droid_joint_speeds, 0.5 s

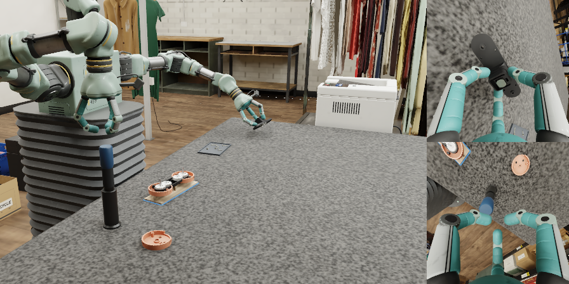R joints 131 63 -115 92 -117 126 -118, 450 -435 271, 0 0 -100, 17 -99 0, 25, tips 0 -21 133, 18 10 133, -18 10 132. L joints 90 85 -110 85 -78 28 -31, 536 583 68, 73 -12 -68, 67 -12 74, 36, tips 0 28 147, 21 -12 146, -22 -12 147. Torso joints 267. Base. Camera 1090 -1254 555, -37 88 -30, 92 39 0

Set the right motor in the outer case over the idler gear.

[-0.03, 0.01, 0.01, 0.02, 0.00, -0.03, 0.02, 0.82, 0.000, 0.000, 0.000, 0.000, 0.000, 0.000, 0.000, 0.000, 0.000, 0.12, -0.09, 0.06, 0.67, -1.23, 0.54, 1.22, 0.85, 0.000, 0.000, 0.000, 0.000, 0.000, 0.000, 0.000, 0.000, 0.000, 0.011, 0.000, 0.000, 0.000]
